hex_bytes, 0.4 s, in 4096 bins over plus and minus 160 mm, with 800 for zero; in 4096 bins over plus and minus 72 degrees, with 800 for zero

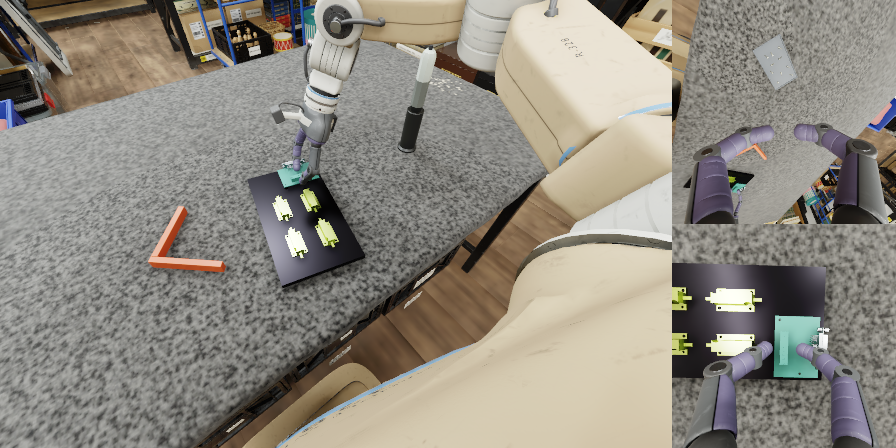R -75 409 459, -31 94 -13, -37 1 93, 27, tips 0 -22 146, 0 22 146. L -504 154 -19, -21 94 28, -89 -30 34, 20, tips 0 18 130, 0 -18 131. Base. Head -37 52. Camera 455, 0 79 61, 100 0 0

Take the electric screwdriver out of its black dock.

8627F56EF800800800C998008008008007F2806800800800800800800D69800800800800800800800800800800800
